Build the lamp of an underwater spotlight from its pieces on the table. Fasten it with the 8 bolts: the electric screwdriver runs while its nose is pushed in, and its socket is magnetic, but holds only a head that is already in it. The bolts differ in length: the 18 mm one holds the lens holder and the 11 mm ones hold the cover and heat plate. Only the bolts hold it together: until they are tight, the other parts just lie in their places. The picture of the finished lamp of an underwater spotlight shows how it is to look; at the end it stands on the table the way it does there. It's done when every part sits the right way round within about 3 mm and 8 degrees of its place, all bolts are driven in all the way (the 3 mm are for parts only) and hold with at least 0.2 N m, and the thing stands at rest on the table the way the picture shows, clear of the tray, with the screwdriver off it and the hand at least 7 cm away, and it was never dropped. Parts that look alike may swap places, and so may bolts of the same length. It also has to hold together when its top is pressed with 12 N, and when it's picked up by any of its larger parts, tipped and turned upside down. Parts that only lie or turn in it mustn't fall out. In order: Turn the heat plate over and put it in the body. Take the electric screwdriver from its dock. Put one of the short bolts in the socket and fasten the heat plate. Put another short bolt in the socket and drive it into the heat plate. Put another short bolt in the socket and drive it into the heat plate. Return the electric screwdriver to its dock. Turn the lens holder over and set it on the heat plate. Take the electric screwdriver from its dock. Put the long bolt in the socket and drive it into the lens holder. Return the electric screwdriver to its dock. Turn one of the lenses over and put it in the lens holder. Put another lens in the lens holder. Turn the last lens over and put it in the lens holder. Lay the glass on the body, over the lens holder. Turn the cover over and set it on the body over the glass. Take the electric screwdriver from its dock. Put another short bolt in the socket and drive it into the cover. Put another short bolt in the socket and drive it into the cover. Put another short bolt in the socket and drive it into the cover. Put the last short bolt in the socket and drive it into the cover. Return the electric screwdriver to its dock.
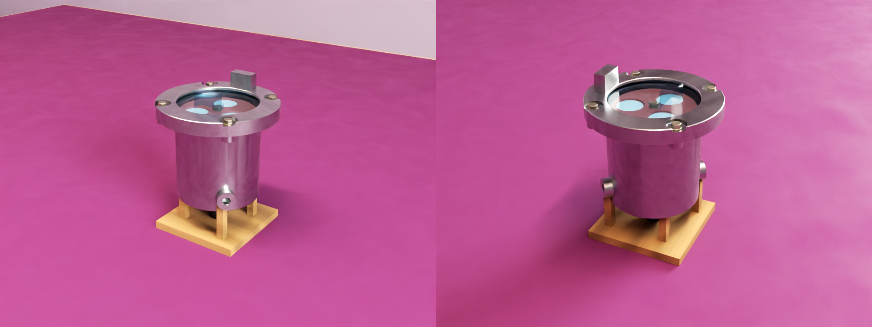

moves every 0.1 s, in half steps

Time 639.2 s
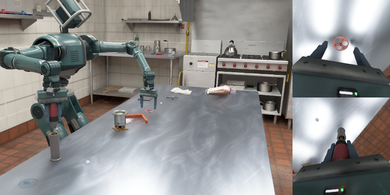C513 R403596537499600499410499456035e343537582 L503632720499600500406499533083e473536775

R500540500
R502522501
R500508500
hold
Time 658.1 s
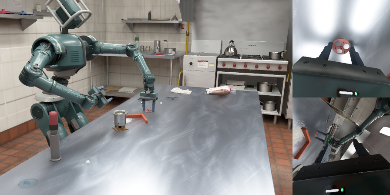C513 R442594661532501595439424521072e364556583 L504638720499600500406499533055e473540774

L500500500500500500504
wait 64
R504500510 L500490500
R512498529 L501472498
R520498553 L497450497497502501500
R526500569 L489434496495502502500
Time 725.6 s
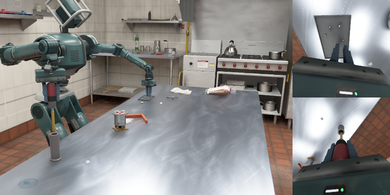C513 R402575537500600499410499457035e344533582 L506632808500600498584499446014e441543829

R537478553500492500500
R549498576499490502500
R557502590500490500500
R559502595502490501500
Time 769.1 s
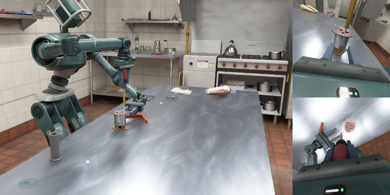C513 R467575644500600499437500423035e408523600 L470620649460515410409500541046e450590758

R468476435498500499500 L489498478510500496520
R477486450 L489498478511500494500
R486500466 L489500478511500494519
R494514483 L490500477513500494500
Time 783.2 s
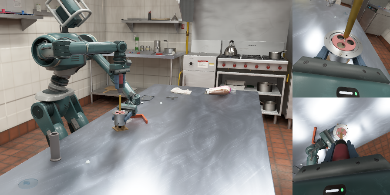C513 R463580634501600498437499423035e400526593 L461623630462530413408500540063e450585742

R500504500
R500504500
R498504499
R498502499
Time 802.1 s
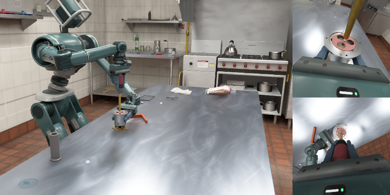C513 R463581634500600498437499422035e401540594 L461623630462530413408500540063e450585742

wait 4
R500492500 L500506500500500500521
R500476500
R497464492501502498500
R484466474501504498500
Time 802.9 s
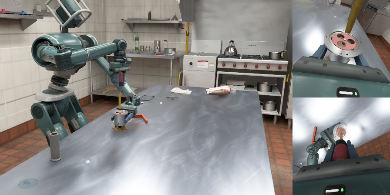C513 R463577633501600498437499422035e401538593 L461624630461530413408500540080e450586742

R469474453500506500500e457476474 L502498505
R455484430500508500500 L508494518e509498521
R445488416500512500500e421484462 L517486539
R439490409499512502500 L529482561e527504567
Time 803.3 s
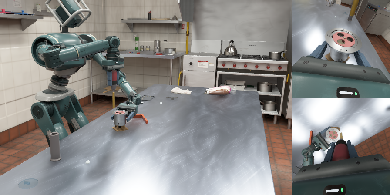C513 R456574622501600498433500425035e389536587 L462623632462530413408500540084e451585746

R440484407500512500500e414488472 L538472578500500500500
R441492410500512500500 L541482592505500498503e528494587
R444492409500512500500e421492483 L543482597508500497495
R444498409499512502500 L544496600512500496500e526484586
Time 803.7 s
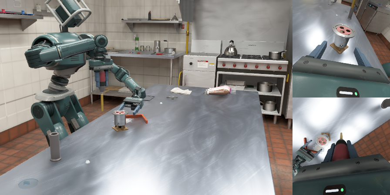C513 R442572600501600499426500433035e371535582 L471619652463534414408500540086e457583764

R445492407499512502500e431492494 L549494599515500495489
R443494406499512502500 L546504600517500496500e518476574
R442488403498512499500e438490499 L548496597516498493497
R440492407498512499500 L541504596516498493500
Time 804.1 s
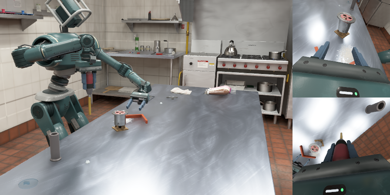C513 R430571581500600499421499439035e357535581 L481619673465545418408499539072e460576779

R441488410498514499500 L544494595516498493496
R441494410499514502500 L540502598517500496500
R446492409500512500500 L545498598515500495497
R446492409500512500500 L547498598516500493500
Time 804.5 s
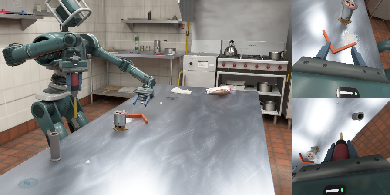C513 R418569561500600498415499447035e348533581 L490618693468555423407499538065e460569791

R446492409500512500500 L547500598516498493497
R445494411499512502500 L546502600516498493500
R448496419497510501500 L547502598515498495496
R458500438498508499500 L549500599516498493500
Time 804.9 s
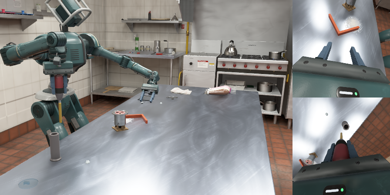C513 R408568545499600499411499454035e345533582 L498618711471564428407499536059e459564800

R470508456498506499500 L549500599516498493497
R487520480 L549500597516498493500
R496524494 L549502597516498493497
L546504596515498495500
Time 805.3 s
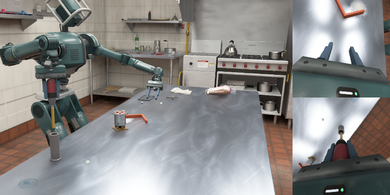C513 R402572537500600498410499457035e344533582 L510618734476573436406500535052e459559804

L547502598517498494496
L545500598517498494500
R500498500 L546498600516498493497
L546500596516498493500
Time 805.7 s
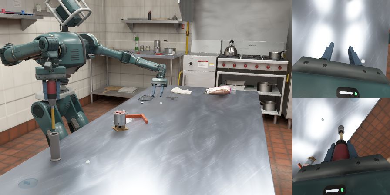C513 R402572537500600498410499457035e344533582 L520618755481581445406500533045e460556805

L545504587515498495500
L533518563510500496500
L522534541508500497500
L511552522e513520467
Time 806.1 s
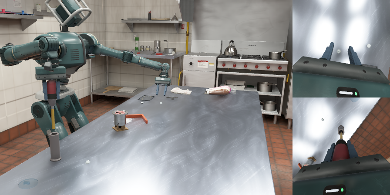C513 R402572537500600498410499457035e344533582 L527622769484586451405501532045e463556799

L504558510503500499503
L502548505
L499530502500500500497
L497516501
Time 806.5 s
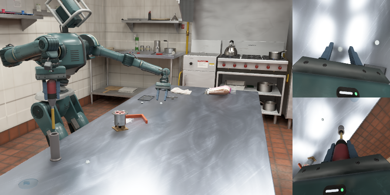C513 R402572537500600498410499457035e344534582 L527631771484586452405501532048e465560792

hold
hold
hold
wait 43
R500502500
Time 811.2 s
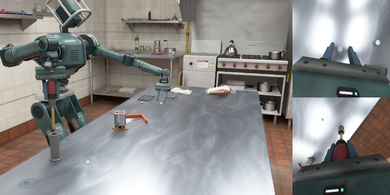C513 R402572537500600498410499457035e344534582 L527632771484586452405500532044e465560792

R501516503
R503534503
R501552503
R499564502
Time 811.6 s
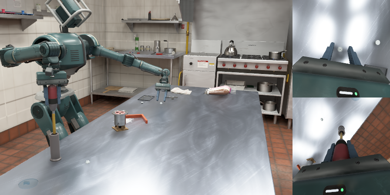C513 R403577537500600498410499456035e343535582 L527632771484586452405500532044e465560792

R497572501
R500572500
R501568498
R501562498
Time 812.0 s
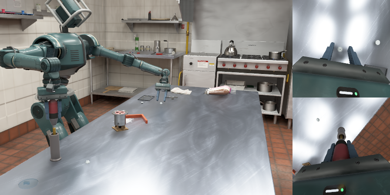C513 R403595537500600498410499456035e343537582 L527632771484586452405500532044e465560792

R501546498
R500528500
R499512502
hold
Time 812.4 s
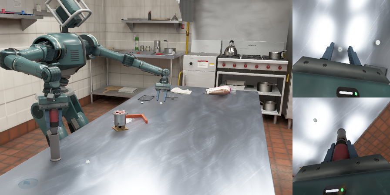C513 R403602537500600498410499456035e343538582 L527632771484586452405500532044e465560792

hold
hold
hold
hold
R500498500
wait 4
R500498500
R500500500
R500504500
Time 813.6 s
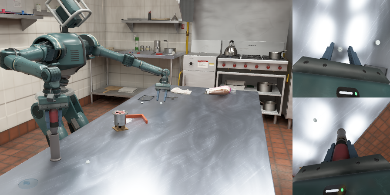C513 R403602537500600498410499456035e343538582 L527632771484586452405500532044e465560792

R500504500
R500504500
R500504500
R500504500
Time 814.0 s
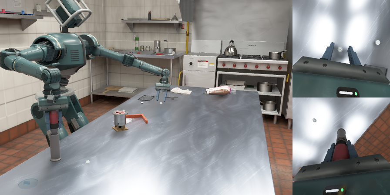C513 R403604537500600498410499456035e343538582 L527632771484586452405500532044e465560792

R500504500
R502504501
R502504501
R502504501
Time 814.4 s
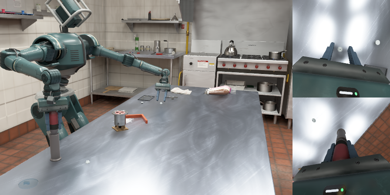C513 R402604537499600498410498456035e344538582 L527632771484586452405500532044e465560792

R502506501
R502506501
R500498500500500500500
R502498501
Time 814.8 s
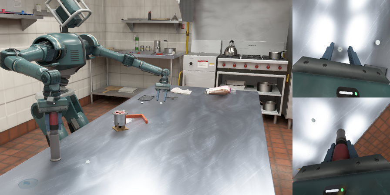C513 R402605537499600498410498456035e344538582 L527632771484586452405500532044e465560792

hold
hold
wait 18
R504500501501500498521
hold
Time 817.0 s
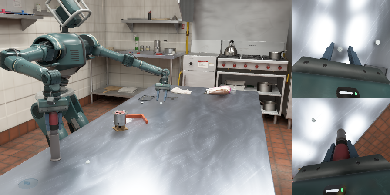C513 R403605537500600498410499456041e344538582 L527632771484586452405500532044e465560792

R502500501
hold
hold
hold
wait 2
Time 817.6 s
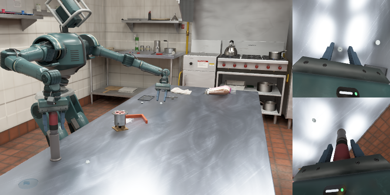C513 R403605537500600498410499456056e344538582 L527632771484586452405500532044e465560792

R500490500
R500472500
R501446498
R501422498
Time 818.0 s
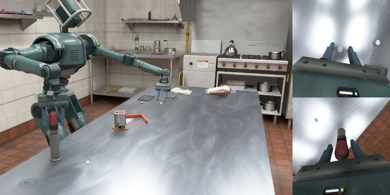C513 R403597537500600498410499457056e343537582 L527632771484586452405500532044e465560792

R500412500
R500412504
R506434522507508499503
R515466549519520495500
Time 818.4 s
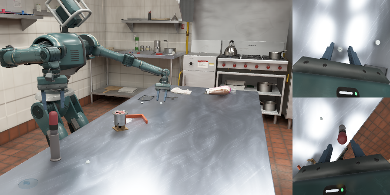C513 R404581540501600501408501460059e343535582 L527632771484586452405500532044e465560792

R523494576533534492495
R530510598544544492500
R534516608550546494491
R535516613555548498500
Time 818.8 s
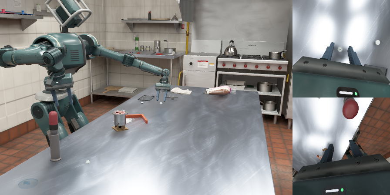C513 R410583560511595530401514492050e341535583 L527632771484586452405500532044e465560792

R533512612557546503500
R532510610556544505500
R533508610559542509495
R534506608559540513500
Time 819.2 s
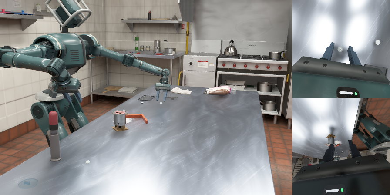C513 R417585583521577561404504527045e338535583 L527632771484586452405500532044e465560792

R535506607560536517500
R535510607561534520500
R537510607562530523496
R538508605561526525500
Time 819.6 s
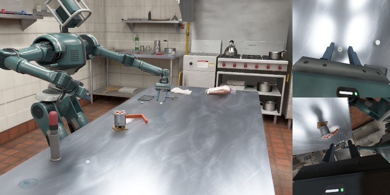C513 R424586606527549583414474544041e340538583 L527632771484586452405500532044e465560792

R535506607563522525497
R529504604562518527500
R529504604564514530500e536530497
R530506603564508530500 Le500500500
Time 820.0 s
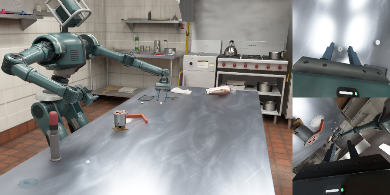C513 R431587628531515594428439534038e346543582 L527632771484586452405500532044e465560792

R531506601564504530496e554548500
R532506599563500532500
R530498592556496527500
R526498581543496522500
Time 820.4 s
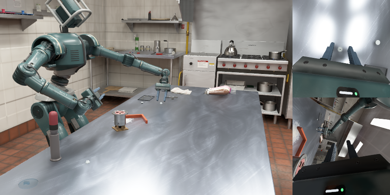C513 R436588646531484594442419506034e357555583 L527632771484586452405500532044e465560792

R521492571527496513500
R520488564
R518488552502500501503
R513490538
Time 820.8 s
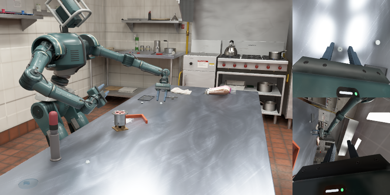C513 R440586659531475592447416494037e363561585 L527632771484586452405500532044e465560792

R508494523500500500495
hold
hold
hold
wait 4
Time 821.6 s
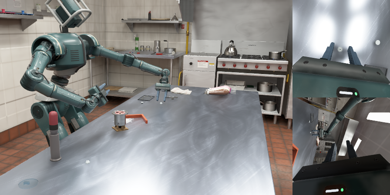C513 R441585662531475592447416494032e364562586 L527632771484586452405500532044e465560792

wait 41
L500500500500500500495
L500504500
L499508502
L499512502500500500495
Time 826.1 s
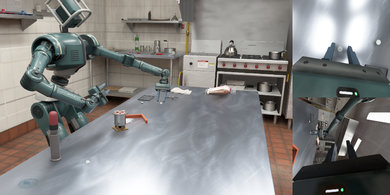C513 R441585662531475592447416494032e364562586 L527633771484586452405500532035e465561791

L502512501
L501510498500500500495
L500508500
L500508500500500500497
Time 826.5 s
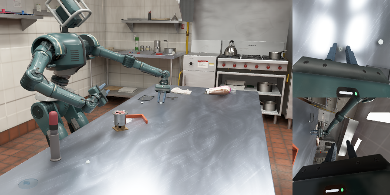C513 R441585662531475592447416494032e364562586 L527635771484586452405500532026e466562787

L500506500e507502471
L501504498
hold
L498504499
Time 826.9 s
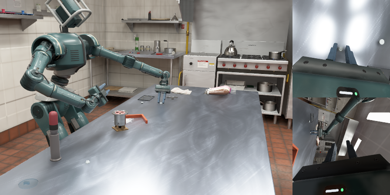C513 R441585662531475592447416494032e364562586 L527636771484586452405501532026e467562783

Le497502514
L498502499
hold
L500502500e501500492
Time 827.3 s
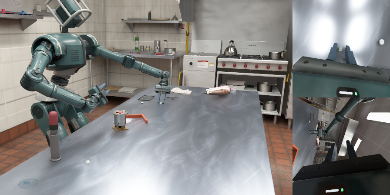C513 R441585662531475592447416494032e364562586 L527636771484586452405501532025e466562786

hold
L500500500e498500506
hold
hold
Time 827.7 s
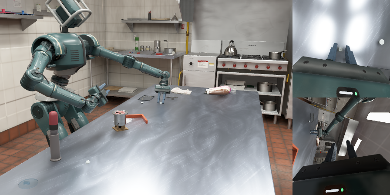C513 R441585662531475592447416494032e364562586 L527636771484586452405500532026e466562786

hold
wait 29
L500496500
L500482500
L499468502500500500508
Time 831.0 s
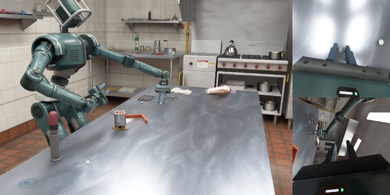C513 R442585662531475592447416494032e364562586 L527635770484586452405500532026e465561789

L499470502
L498482499500500500516
hold
L499502502
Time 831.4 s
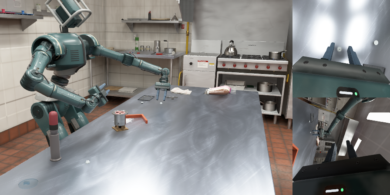C513 R442585662531475592447416494032e364562586 L527630771484586452405500532042e464559795

L500508500
L500510500
hold
L500502500500500500505
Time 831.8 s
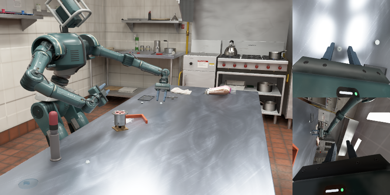C513 R442585662531475592447416494032e364562586 L527632771484586452405500532042e464560794

hold
hold
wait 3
L500500500500500500503
hold
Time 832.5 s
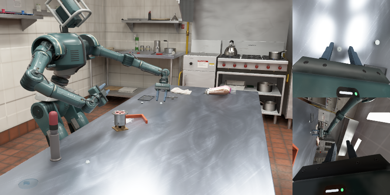C513 R441585662531475592447416494032e364562586 L527632771484586452405500532049e464560794

L500500500500500500495
hold
hold
hold
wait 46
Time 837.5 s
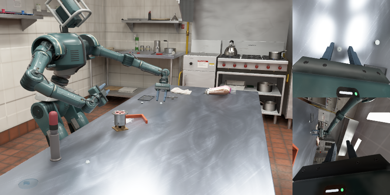C513 R441585662531475592447416494032e364562586 L527632771484586452405500532044e464560794

L500500500500500500495
L500504500
L500508500500500500495
L501510498
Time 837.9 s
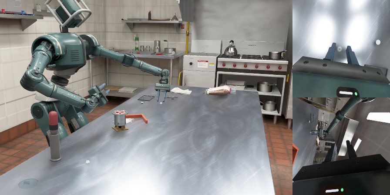C513 R441585662531475592447416494032e364562586 L527633771484586452405500532034e465560793

L503510499500500500495
L503510499
L503510499500500500497
L500508500
